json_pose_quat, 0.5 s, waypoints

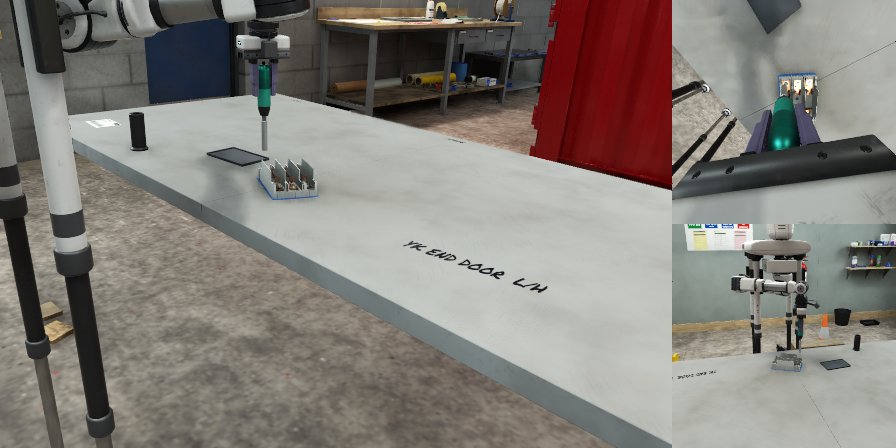R 643 8 975, 1 0 -100, 97 -26 1, 31. Base. Camera -193 -1081 1210, 65 65 -38, 72 -69 4
{"arm": {"position": [0.643, 0.008, 0.975], "rotation": [0.003, 0.793, 0.609, 0.001], "gripper": 0.031}, "base": [0.000, 0.000, 0.000]}

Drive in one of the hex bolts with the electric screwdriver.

{"arm": {"position": [0.645, -0.009, 0.962], "rotation": [0.003, 0.793, 0.609, -0.003], "gripper": 0.001}}
